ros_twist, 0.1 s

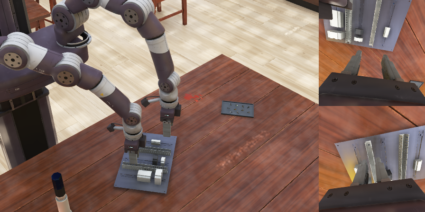R 396 189 69, -1 1 -100, -62 78 1, 23. L 425 339 151, 0 0 -100, -62 78 0, 53. Base. Camera 1251 -468 1218, -57 52 -64, 67 74 1

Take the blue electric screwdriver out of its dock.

right_twist: {linear: {x: -0.011, y: -0.006, z: 0.067}, angular: {x: 0.00, y: 0.00, z: 0.00}}
right_gripper: {position: 0.023}
left_twist: {linear: {x: 0.000, y: 0.000, z: 0.000}, angular: {x: 0.00, y: 0.00, z: 0.00}}
left_gripper: {position: 0.053}
cmd_vel: {linear: {x: 0.000, y: 0.000}, angular: {z: 0.00}}
